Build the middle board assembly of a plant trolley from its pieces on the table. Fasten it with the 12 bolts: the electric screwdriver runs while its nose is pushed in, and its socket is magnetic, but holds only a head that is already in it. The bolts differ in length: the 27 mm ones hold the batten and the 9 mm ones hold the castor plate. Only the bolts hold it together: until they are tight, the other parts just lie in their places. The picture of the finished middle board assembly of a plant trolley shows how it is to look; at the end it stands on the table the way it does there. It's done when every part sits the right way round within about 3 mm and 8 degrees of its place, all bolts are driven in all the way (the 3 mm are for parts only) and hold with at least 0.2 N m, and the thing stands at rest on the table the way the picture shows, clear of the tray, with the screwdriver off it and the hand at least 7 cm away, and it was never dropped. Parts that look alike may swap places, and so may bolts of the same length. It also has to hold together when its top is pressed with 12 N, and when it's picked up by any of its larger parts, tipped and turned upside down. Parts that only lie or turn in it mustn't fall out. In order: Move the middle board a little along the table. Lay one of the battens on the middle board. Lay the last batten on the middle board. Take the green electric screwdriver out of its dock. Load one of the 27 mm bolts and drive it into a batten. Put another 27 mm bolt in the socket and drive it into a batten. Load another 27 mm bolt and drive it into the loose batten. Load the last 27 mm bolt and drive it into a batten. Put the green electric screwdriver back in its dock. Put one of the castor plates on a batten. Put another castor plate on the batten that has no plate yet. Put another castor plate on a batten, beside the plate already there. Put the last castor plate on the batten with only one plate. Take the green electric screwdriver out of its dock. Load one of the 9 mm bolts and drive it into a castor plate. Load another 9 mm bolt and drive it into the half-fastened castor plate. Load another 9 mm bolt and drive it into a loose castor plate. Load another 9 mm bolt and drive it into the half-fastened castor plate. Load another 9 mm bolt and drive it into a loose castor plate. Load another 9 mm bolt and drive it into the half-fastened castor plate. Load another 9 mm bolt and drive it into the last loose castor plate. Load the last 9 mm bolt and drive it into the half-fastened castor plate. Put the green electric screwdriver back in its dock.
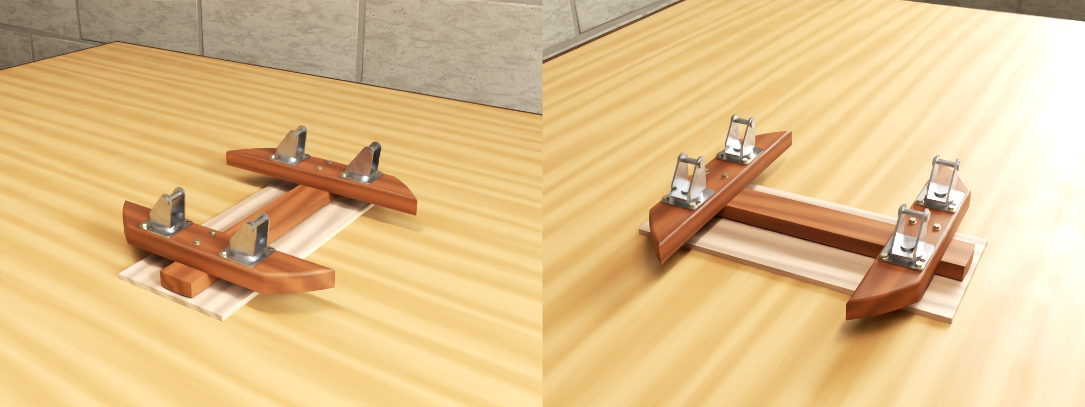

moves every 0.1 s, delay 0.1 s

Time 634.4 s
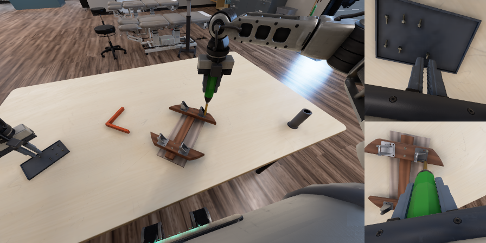C551 R527581355500600499600500497033e585524313 L349626309500600500441500419008e382553247 E485550

R500500500 L499503499
R500501499 L499504499
R500501499 L499505499
R500501500 L500506500
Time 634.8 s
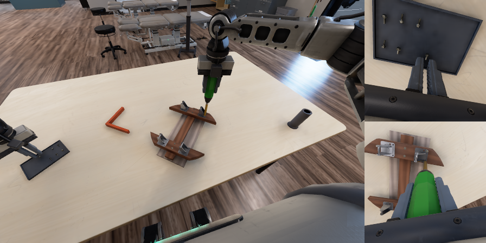C551 R527581355500600499600500497033e586525313 L349628309500600500441500419008e382554247 E485550

R500501500 L500505500500500500503
L500504500500500500503
R499500500 L500502500500500500496
L500501500
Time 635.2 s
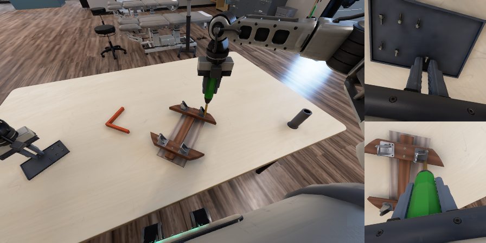C551 R527582355500600499600500497033e585525313 L349629309500600500441500419011e383555248 E485550

hold
R500499499
L501501499
R501499499
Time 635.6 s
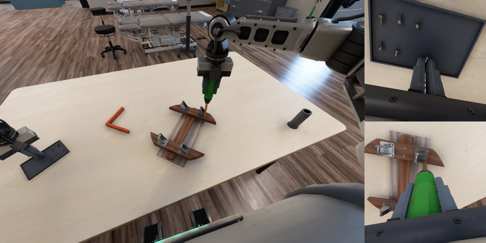C550 R527582355500600500600500497033e585525313 L349629309500600500441500419004e383555248 E485550

L502501498
R501499500 L503501498
R500499501 L502501498500500500495
R500501500 L501502499
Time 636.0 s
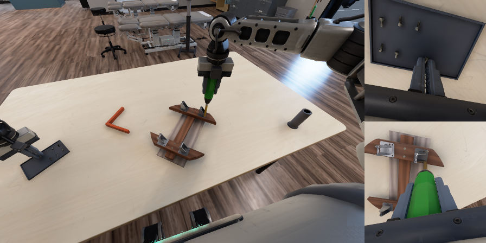C550 R527582355499600500600501497033e586525313 L350629308500600500441500419004e382555247 E485550

hold
R500500499
hold
hold
